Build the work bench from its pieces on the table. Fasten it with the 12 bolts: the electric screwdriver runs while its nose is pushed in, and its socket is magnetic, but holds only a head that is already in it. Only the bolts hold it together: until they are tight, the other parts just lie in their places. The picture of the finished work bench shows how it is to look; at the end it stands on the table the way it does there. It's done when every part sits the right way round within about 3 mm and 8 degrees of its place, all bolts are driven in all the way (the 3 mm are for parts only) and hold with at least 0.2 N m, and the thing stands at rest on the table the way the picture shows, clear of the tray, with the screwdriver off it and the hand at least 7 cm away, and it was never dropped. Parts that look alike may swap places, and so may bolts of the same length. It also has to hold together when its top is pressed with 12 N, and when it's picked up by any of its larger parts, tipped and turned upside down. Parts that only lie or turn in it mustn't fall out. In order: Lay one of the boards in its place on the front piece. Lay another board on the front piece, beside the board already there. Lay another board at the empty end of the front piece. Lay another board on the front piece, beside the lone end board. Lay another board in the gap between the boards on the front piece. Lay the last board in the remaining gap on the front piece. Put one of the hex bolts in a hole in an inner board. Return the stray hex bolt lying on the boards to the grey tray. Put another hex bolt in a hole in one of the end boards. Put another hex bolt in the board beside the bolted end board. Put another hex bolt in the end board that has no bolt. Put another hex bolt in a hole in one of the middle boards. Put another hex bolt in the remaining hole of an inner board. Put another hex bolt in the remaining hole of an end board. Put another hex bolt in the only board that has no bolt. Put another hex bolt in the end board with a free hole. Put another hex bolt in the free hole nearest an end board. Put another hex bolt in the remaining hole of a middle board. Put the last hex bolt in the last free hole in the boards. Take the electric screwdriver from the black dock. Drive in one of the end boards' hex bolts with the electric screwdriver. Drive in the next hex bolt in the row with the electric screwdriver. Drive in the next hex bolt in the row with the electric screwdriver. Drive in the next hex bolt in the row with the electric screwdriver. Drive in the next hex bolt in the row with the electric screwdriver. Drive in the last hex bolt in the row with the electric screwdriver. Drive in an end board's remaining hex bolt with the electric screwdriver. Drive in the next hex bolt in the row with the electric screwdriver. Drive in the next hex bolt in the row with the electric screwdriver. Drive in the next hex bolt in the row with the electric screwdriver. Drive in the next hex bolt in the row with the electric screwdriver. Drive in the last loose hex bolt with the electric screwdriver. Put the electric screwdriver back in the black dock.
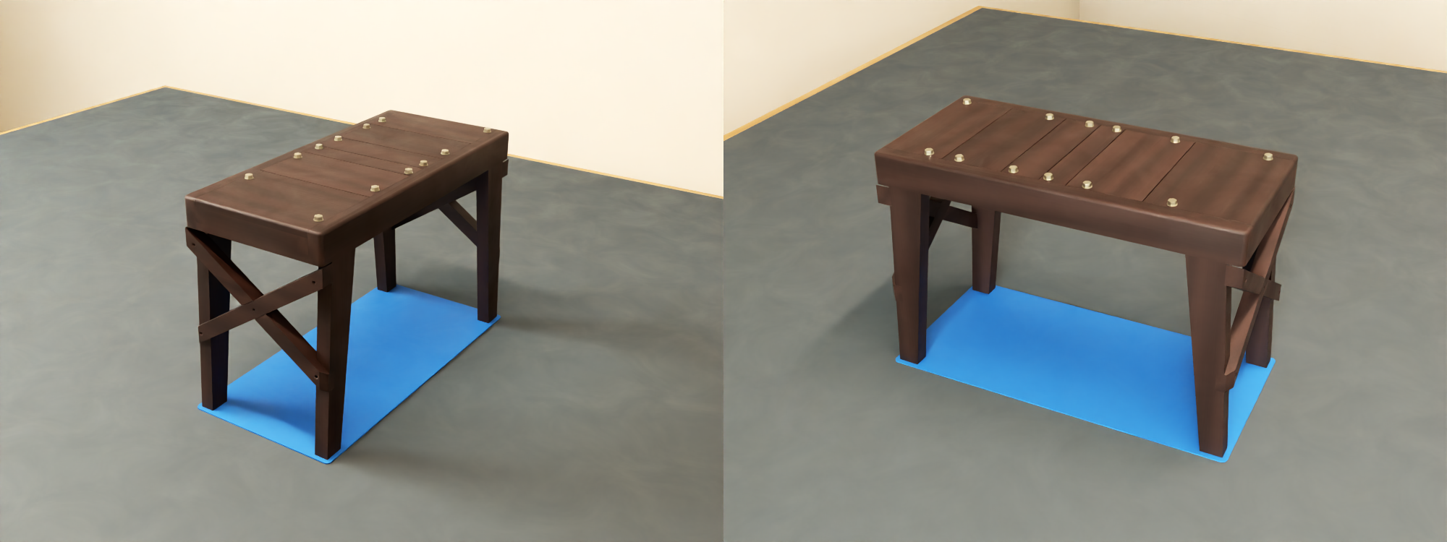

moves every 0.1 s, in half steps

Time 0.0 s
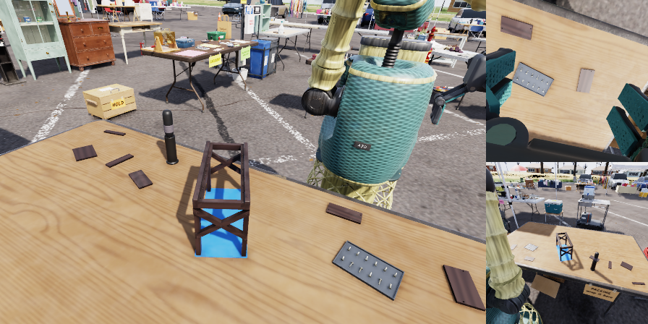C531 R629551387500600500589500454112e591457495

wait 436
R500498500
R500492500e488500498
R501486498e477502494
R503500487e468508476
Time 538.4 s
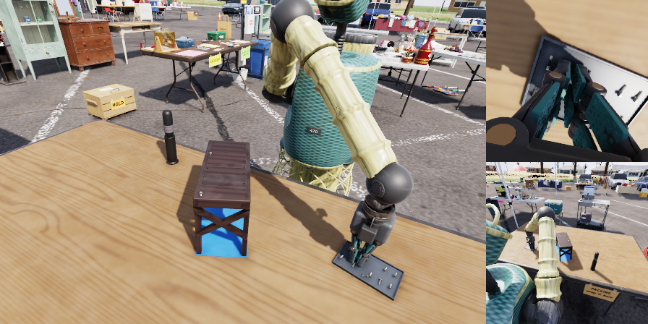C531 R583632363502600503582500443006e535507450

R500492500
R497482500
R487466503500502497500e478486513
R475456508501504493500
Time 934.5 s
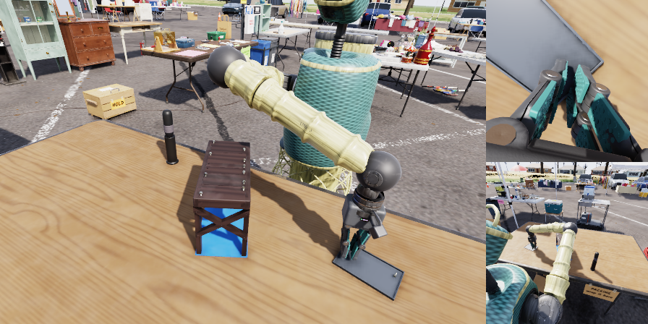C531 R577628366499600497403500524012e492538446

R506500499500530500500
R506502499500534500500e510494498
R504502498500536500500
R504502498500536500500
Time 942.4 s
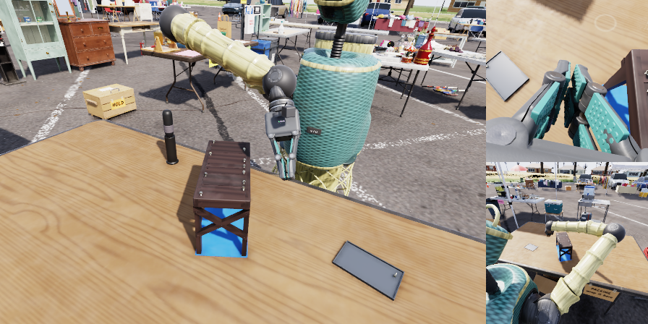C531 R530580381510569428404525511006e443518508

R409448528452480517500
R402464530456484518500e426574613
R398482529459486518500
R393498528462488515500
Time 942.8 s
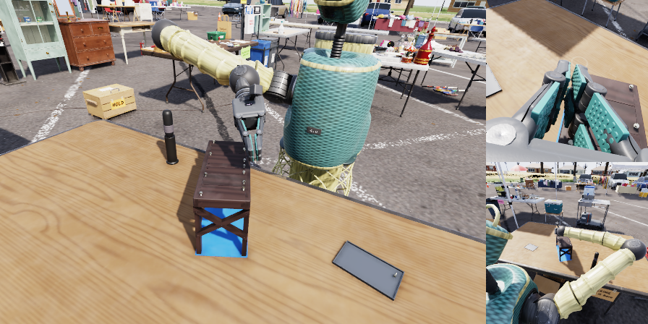C531 R510571387513543411401512492006e428532532

R394508527467492514500
R400516526473496511500
R414522522481498507500
R433526515488498505500e482564553
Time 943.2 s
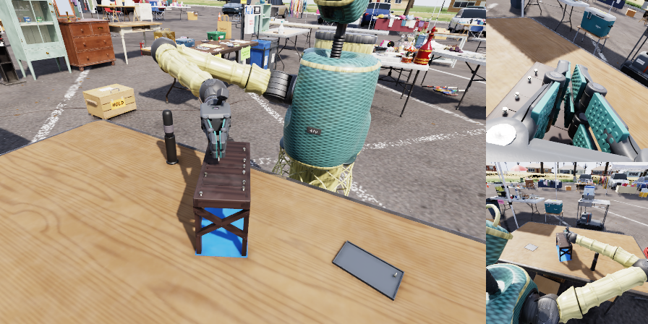C531 R488574393515525404401502485006e419550552

R462526508
R486524501
R500514500
hold
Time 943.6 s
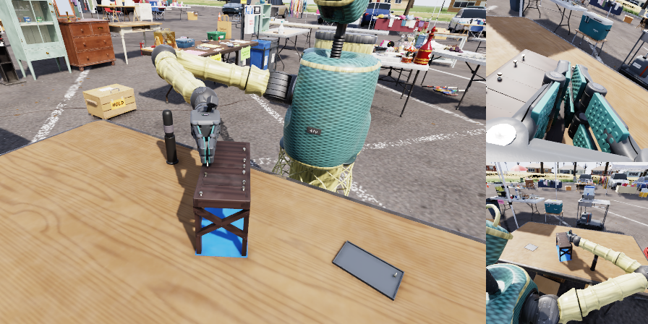C531 R483579394515523404401500485006e418556555

hold
hold
R501500498499500502500
hold
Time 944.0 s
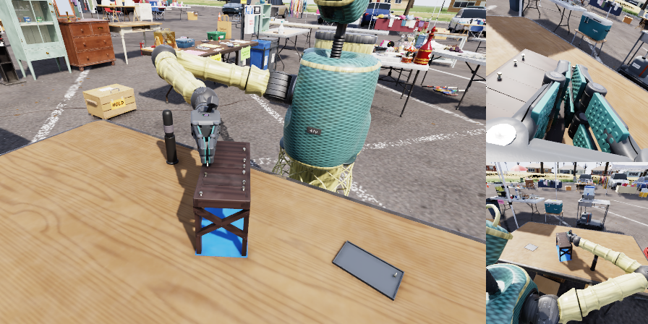C531 R483579394514523404401499485006e418556555

R500500500
hold
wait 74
R502502501
R502504501
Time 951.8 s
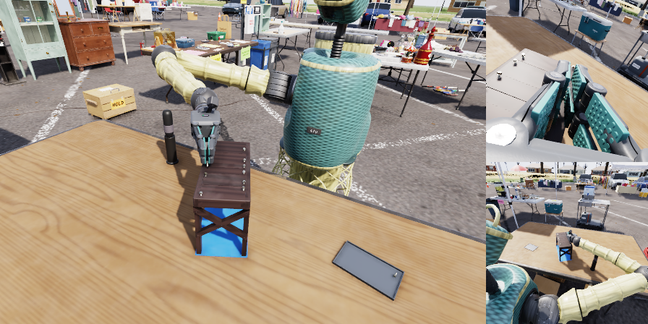C531 R483579394514523404401499485006e418556555

R500506500
R500506500
R502504501
R502504501
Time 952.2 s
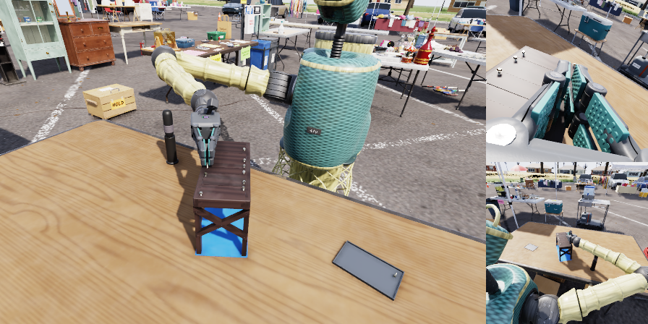C531 R483580394515523404401499485006e418557555

hold
R500502500
R500502500
hold
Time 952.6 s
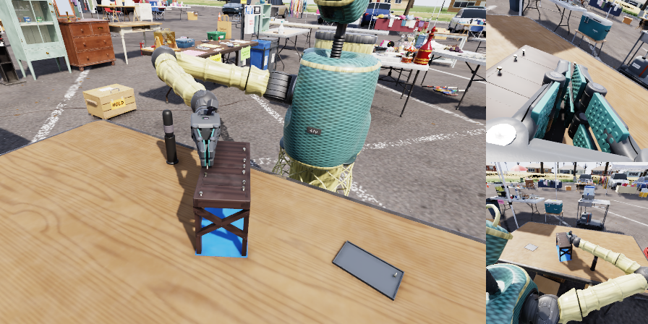C531 R483581394515523404401499485006e418558555

R500502500
R502504501
R503504500
R503506500
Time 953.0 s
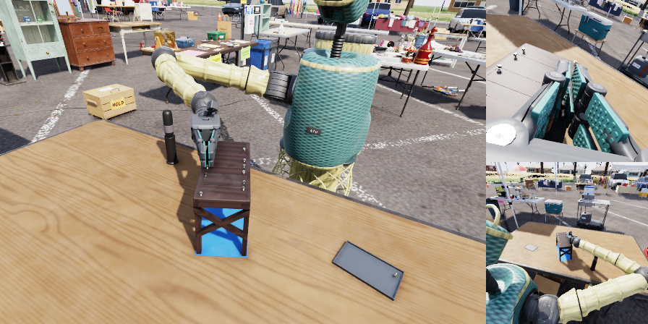C531 R483582394514523404401499485006e418558555

R500504500
R500504500500500500514
R500502500500500500505
hold
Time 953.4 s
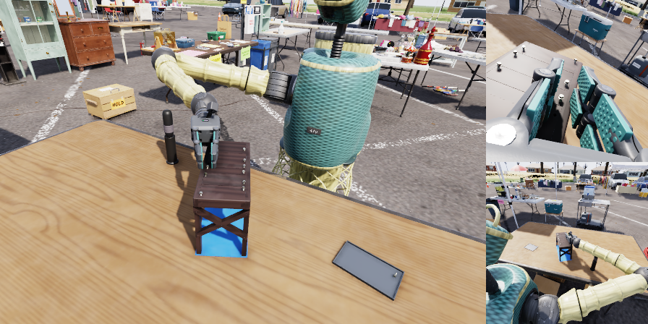C531 R483583394514523404401499485011e417559555

hold
hold
hold
hold
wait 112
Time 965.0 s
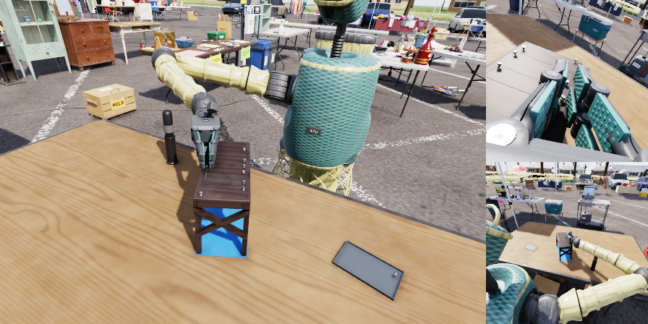C531 R483583394514523404401499485011e417559555

R503494500
R503486500
R515476494501500498500
R533468488504500498503
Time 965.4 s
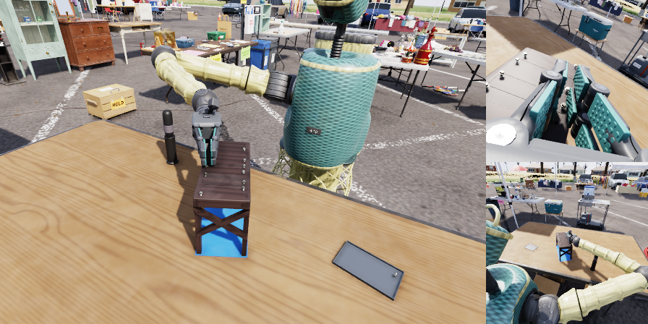C531 R485579394515523404401501485011e418557554

R559468479508502496500
R583474473514502493495
R598482467520504491500e527428408
R600486464525506489500
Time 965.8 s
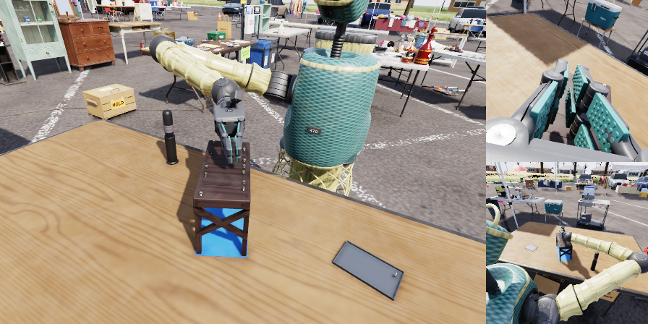C531 R503574388514534407401508488009e422544540

R603492461529508487500
R606498461533510486500e563412391
R604508459537512487500
R600518461538514485500e577428392
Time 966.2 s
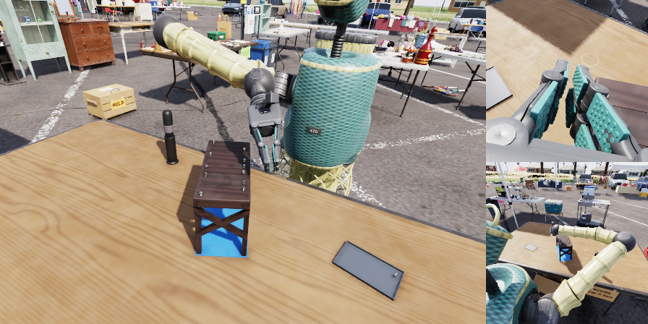C531 R525575379512555417402520499009e435525516

R596526463540516486500
R590538463540518486500e581456390
R590544463541520488500
R589554462541522488500e586488387
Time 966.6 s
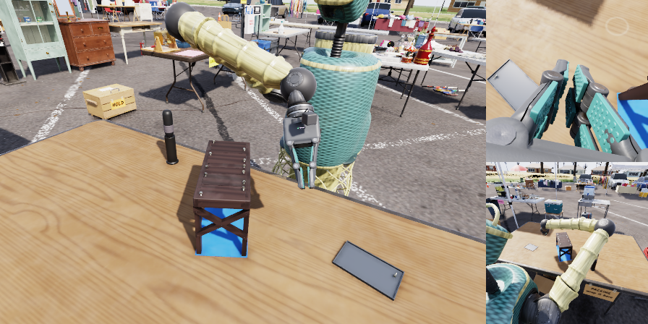C531 R545584371508577436406526520009e453515493

R586556462540524489500
R583558463542524491500e591512394
R582558464539524494500
R582560464538524495500e596528400
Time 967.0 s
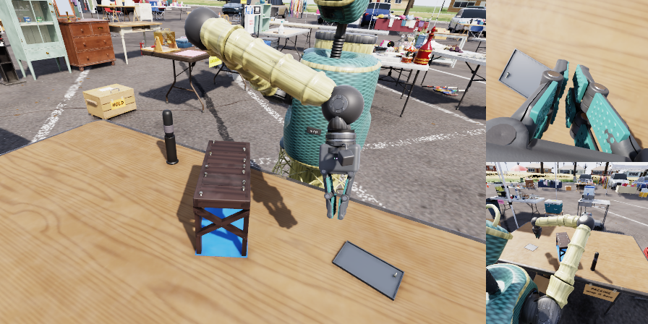C531 R563597363503592461413522545009e473517470

R582558464534524497500
R582558464533524498500e601540410
R585556464528522500500
R585558464526520501500e605550424
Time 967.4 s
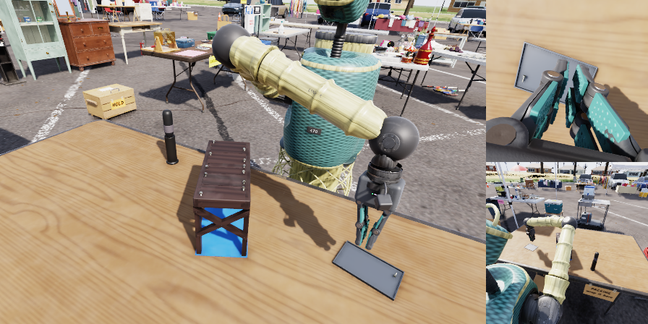C531 R581609355500599484423510563009e495525450

R581558466522516502500
R575558466517514504500e596556442
R563554472512510502500
R548552480506506499500
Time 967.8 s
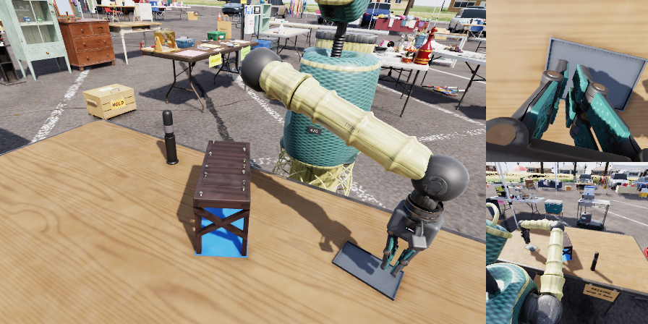C531 R596621349497600497429500571009e516537437

R526540488
R509526495500500500500
R500516500
hold
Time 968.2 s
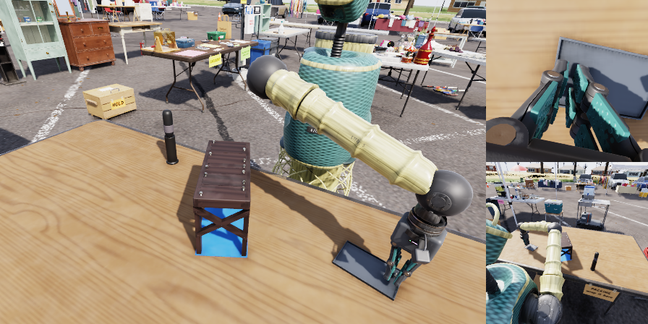C531 R598627348497600498429499571009e520541435

hold
R500498500
hold
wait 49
R500502500
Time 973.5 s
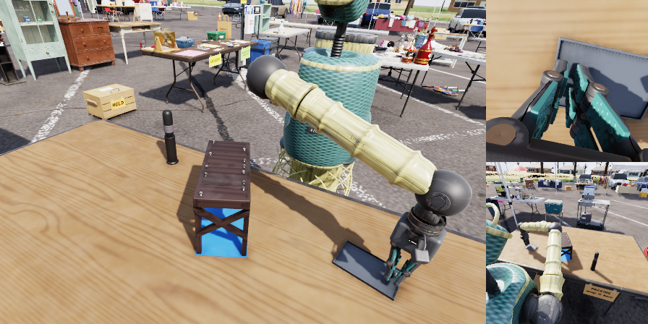C531 R598627348497600498429500571009e520541435

R500510500
R500516500
R500516500
R499510502499504502500
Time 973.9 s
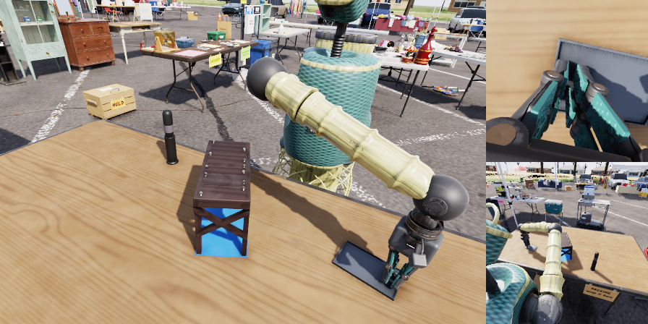C531 R598630348497600498430499571009e520542434

R497504503499510502500
R498500506500518500500e496500502
R495500506500526500500
R492500509500534500500
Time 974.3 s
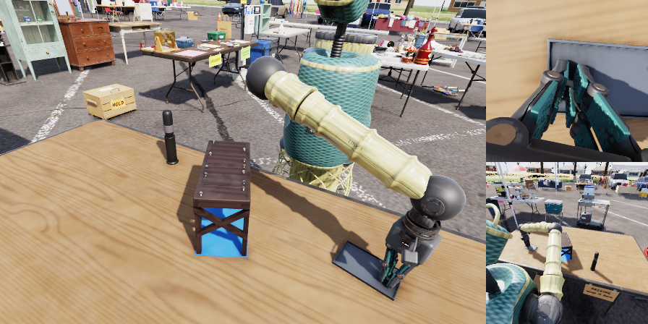C531 R597631349496600498442500581009e520542435

R493498515500542500500
R493500518500546500500e494484508
R493500515500544500500
R495498512500538500500
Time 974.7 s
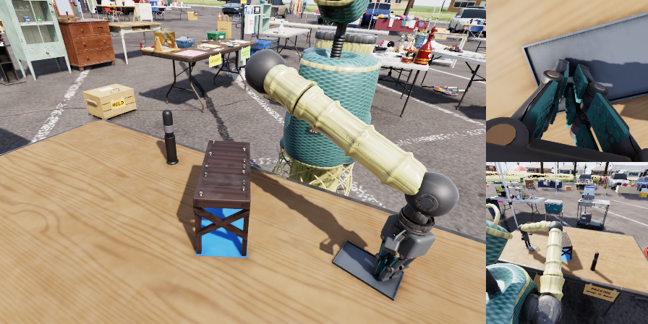C531 R596630352496600499471500596009e519538436

R498498512500528500500
R498496509500518500505
R496488499501506498500
R495486493501492498500
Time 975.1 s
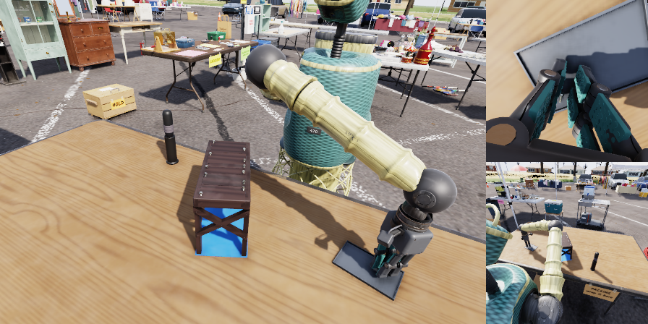C531 R595629353496600499481500598014e519535437

R492492491500482500500
R489496491500480500497
R491498492500484500500
R495498493500490500500
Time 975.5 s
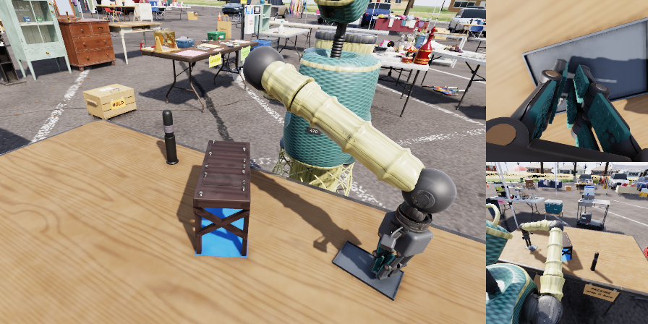C531 R593628351496600499469500595011e518536437

Re494510498
R500500500
hold
hold
hold
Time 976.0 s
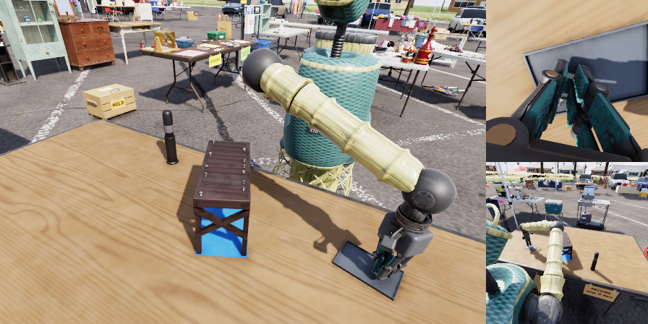C531 R593628351496600499468500595011e517537437

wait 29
R505502504
R512504507500502500500
R512510507
R509514505
